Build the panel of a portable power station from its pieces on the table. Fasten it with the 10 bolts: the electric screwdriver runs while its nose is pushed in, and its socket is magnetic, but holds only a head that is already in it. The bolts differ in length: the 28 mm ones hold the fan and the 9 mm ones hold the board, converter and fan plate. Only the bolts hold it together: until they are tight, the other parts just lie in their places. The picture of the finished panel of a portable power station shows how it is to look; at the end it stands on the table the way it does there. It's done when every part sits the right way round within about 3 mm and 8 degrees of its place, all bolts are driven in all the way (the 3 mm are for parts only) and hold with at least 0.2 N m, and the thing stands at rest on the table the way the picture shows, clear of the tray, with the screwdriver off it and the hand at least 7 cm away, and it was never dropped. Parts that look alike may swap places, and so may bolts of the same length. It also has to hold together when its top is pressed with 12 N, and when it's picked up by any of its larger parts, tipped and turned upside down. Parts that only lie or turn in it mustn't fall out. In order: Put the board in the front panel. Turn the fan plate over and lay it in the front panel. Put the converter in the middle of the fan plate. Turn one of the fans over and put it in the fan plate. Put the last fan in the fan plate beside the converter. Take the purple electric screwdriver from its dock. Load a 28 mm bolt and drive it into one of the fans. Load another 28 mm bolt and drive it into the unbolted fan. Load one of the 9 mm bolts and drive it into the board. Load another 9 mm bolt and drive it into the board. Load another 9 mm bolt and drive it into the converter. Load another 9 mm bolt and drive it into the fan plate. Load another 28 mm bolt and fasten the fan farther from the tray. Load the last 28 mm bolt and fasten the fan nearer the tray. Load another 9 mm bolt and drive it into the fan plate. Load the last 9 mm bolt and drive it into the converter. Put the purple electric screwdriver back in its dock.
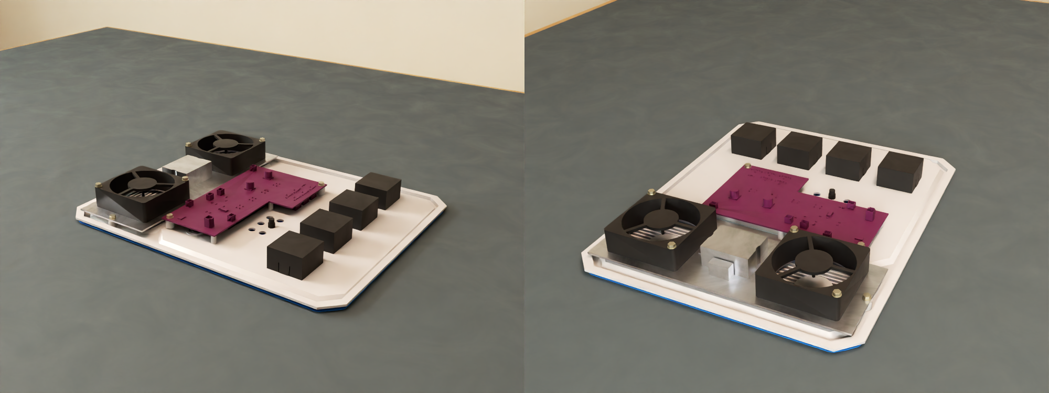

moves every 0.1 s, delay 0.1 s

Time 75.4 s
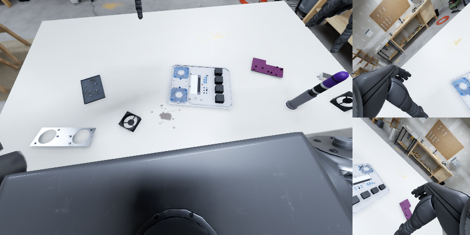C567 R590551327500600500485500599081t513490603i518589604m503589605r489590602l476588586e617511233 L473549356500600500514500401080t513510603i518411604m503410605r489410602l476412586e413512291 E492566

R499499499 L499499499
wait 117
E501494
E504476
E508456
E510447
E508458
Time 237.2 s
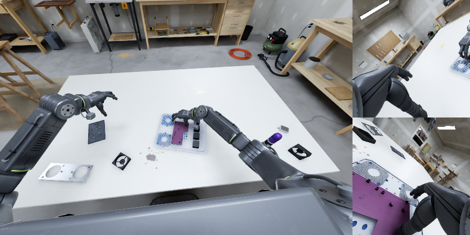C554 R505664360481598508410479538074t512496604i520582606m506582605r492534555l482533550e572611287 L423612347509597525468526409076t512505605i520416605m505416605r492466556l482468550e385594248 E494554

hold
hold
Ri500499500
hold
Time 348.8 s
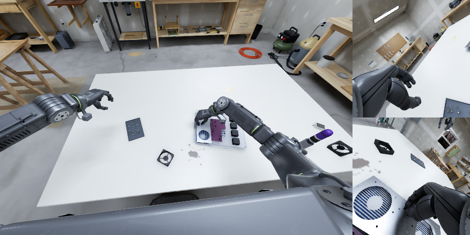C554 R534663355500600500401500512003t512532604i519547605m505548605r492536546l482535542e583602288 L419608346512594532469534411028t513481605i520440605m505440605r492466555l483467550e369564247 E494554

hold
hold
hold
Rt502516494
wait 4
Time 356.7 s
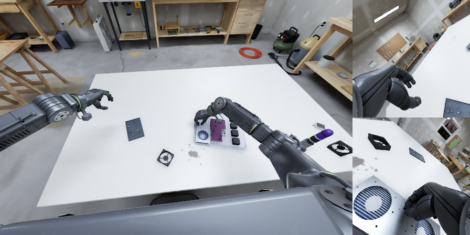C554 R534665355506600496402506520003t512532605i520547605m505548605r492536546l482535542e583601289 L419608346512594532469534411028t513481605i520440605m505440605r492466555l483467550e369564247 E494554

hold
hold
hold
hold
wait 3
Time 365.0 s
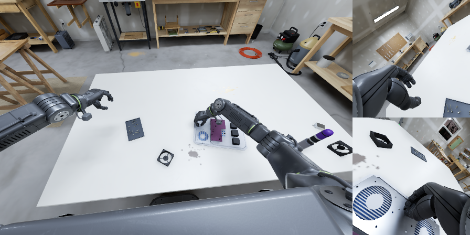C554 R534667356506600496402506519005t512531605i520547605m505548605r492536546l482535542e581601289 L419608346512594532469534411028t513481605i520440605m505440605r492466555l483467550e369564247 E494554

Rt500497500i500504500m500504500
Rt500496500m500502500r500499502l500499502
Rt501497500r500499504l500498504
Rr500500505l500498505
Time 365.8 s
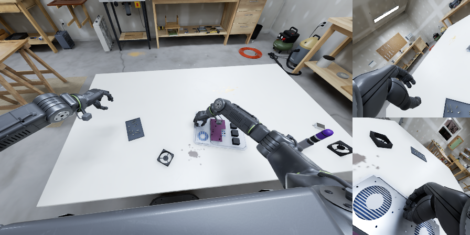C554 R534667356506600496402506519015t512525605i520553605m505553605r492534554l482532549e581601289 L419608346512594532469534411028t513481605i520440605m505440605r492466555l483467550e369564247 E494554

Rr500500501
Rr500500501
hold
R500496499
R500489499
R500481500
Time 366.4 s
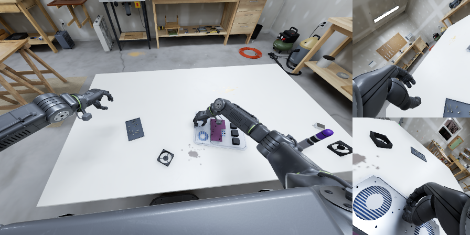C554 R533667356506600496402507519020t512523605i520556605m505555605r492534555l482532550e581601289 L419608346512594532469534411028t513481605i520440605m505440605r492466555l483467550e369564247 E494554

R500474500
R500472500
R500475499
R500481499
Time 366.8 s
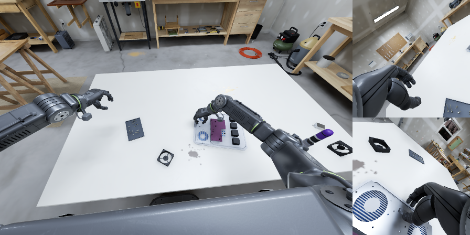C554 R533660356506600497402507519020t512523605i520556605m505555605r492534555l482532550e584600289 L419608346512594532469534411028t513481605i520440605m505440605r492466555l483467550e369564247 E494554

hold
hold
hold
hold
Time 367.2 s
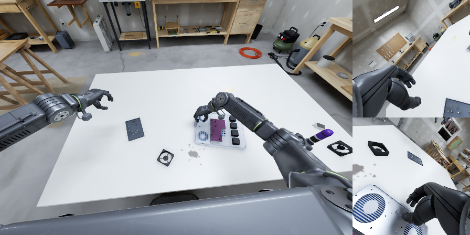C554 R533656356506600496402506519020t512523605i520556605m505555605r492534555l482532550e585598290 L419608346512594532469534411028t513481605i520440605m505440605r492466555l483467550e369564247 E494554

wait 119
R500495499
R500487499
R501480499
R501477499
R500478499
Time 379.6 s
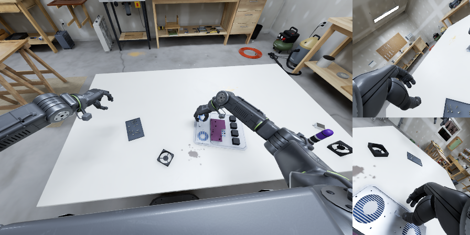C554 R533654356506600496402507519020t512523605i520556605m505555605r492534555l482532550e586597290 L419608346512594532469534411028t513481605i520440605m505440605r492466555l483467550e369564247 E494554

R500480499
R500485499
hold
hold
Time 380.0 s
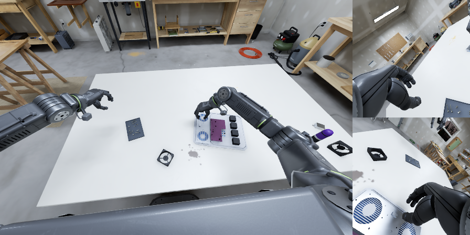C554 R533648356506600497402507519020t512523605i520556605m505555605r492534555l482532550e588595290 L419608346512594532469534411028t513481605i520440605m505440605r492466555l483467550e369564247 E494554

hold
hold
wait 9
B500498500
B499492500
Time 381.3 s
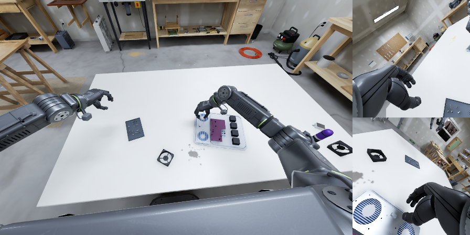C554 R533647356506600496402506519020t512523605i520556605m505555605r492534555l482532550e588595290 L419608346512594532469534411028t513481605i520440605m505440605r492466555l483467550e369564247 E494554

B499484500
B498476500
B498468500
B497461500
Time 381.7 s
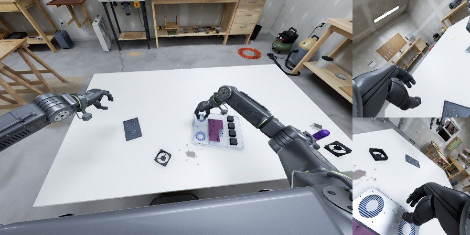C555 R540647355506600496402507520020t512523605i520556605m505555605r492534555l482532550e595596289 L426608346512594532468534412028t513481605i520440605m505440605r492466555l483467550e376565248 E494554

B496455500
B495449500
B495443500
B495438500
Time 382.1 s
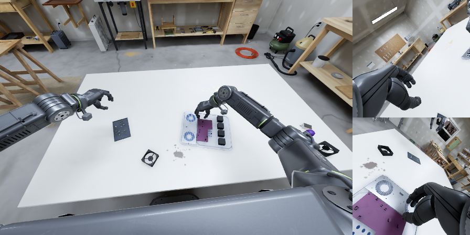C554 R543644357506600496402507519020t512523605i520556605m505555605r492534555l482532550e598592291 L429605348512594532468534412028t513481605i520440605m505440605r492466555l483467550e379561249 E494554

B495434500
B495430500
B495427500
R501499499 B494426500
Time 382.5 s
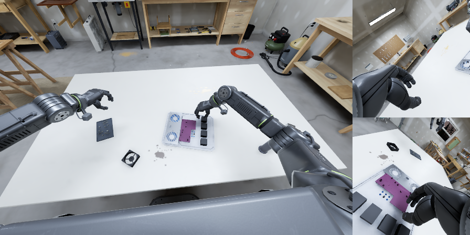C554 R540645356506600496402507518020t512523605i520556605m505555605r492534555l482532550e595594291 L426606346512594532469534411028t513481605i520440605m505440605r492466555l483467550e377563247 E494554

B494425500
B494425500
B494425500
B494427500
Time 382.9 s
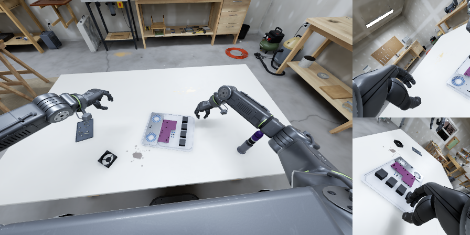C554 R543649354506600496402506518020t512523605i520556605m505555605r492534555l482532550e598598289 L429610344512594532469534411028t513481605i520440605m505440605r492466555l483467550e379567245 E494554

B494429500
B494432500
B495436500
B496441500
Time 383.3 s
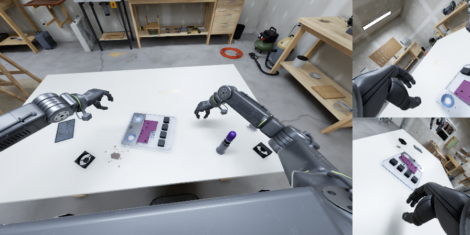C554 R540644358506600496402506518020t512523605i520556605m505555605r492534555l482532550e596592293 L427605348511594532469534411028t513481605i520440605m505440605r492466555l483467550e377561248 E494554

B496446500
B496452500
B496458500
B497465500
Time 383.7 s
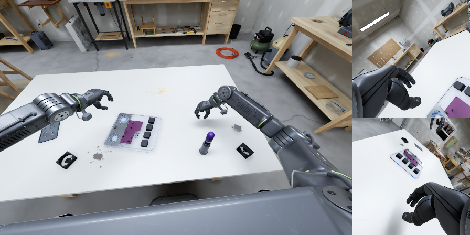C554 R537645355506600496402506518020t512523605i520556605m505555605r492534555l482532550e592594290 L424606345511594532469534411028t513481605i520440605m505440605r492466555l483467550e373563245 E494554

B498472500
B499480500
B499488500
hold
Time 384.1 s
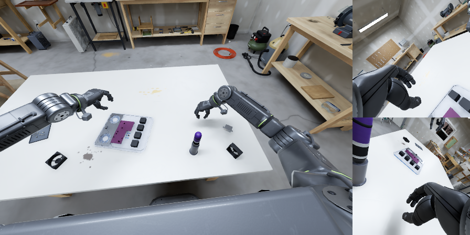C554 R538649359506600496402506518020t512523605i520556605m505555605r492534555l482532550e593598294 L425610348511594532469534411028t513481605i520440605m505440605r492466555l483467550e375567249 E494554

hold
hold
hold
hold
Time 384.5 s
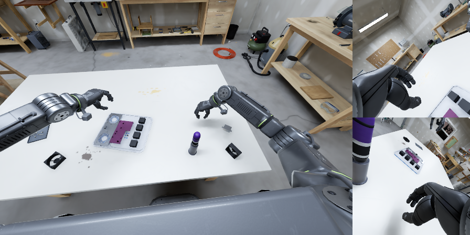C554 R532646357506600496402507518020t512523605i520556605m505555605r492534555l482532550e588595292 L418608346511594532469534411028t513481605i520440605m505440605r492466555l483467550e369564247 E494554

hold
hold
hold
hold
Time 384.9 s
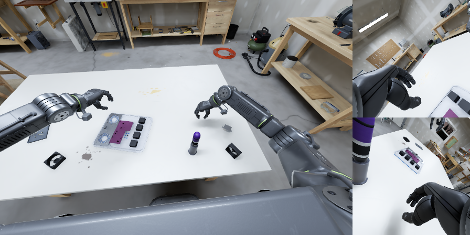C554 R532647357506600496402506518020t512523605i520556605m505555605r492534555l482532550e588595292 L419607346511594532469534411028t513481605i520440605m505440605r492466555l483467550e369564247 E494554

hold
hold
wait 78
Rt500496501i500506502m500496498
Rt500485501i498517502m499486487
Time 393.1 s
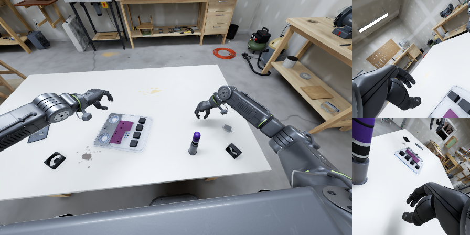C554 R532646357506600496402506518020t512523605i520556605m505555605r492534555l482532550e588595292 L419607346511594532469534411028t513481605i520440605m505440605r492466555l483467550e370564247 E494554

Rt500474500i497527500m499483473
Rt501471498i495527497m500486464
Rt500479497i495518496m501494471
Ri496508497m501498487
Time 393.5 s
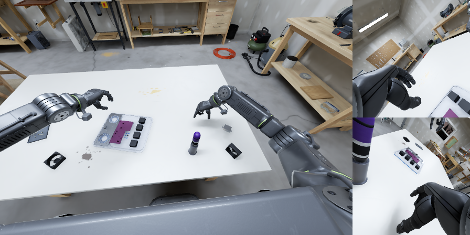C554 R532646357506600496402506518051t513497605i516584606m504537573r492534555l482532550e588595292 L419607346511594532469534411028t513481605i520440605m505440605r492466555l483467550e370564247 E494554

Rt500496499m501499495
Ri499501500m500500497
hold
hold
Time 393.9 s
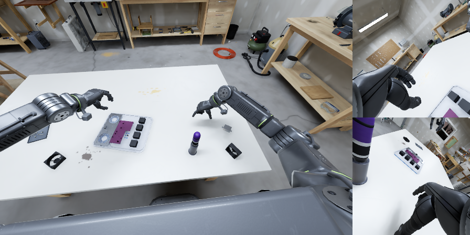C554 R532646357506600496402506518061t513490603i513589604m505536563r492534555l482532550e588595292 L419607346511594532469534411028t513481605i520440605m505440605r492466555l483467550e370564247 E494554

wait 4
R501498499t500502501i500498501
R503489499500501500500t500504501i500496501
R508478498500502500500t500506501i500494501
R523475496501505501500t500511501i500490501
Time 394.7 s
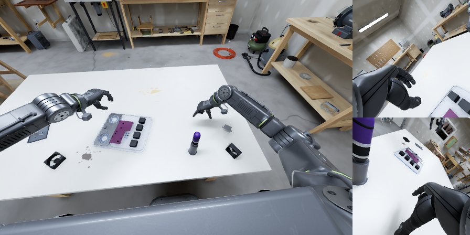C554 R533645357506600496402507518057t513492604i513586605m505536562r492534555l482532550e588595292 L419608346511594532469534411028t513481605i520440605m505440605r492466555l483467550e370564247 E494554

R541480494502509502500t500510500i500494500
R556490492502513502500t500508500i500494500
R565498491502515503500t500500499i500498500
R569504491502516502500t500506500i500488500m500500499r500500499
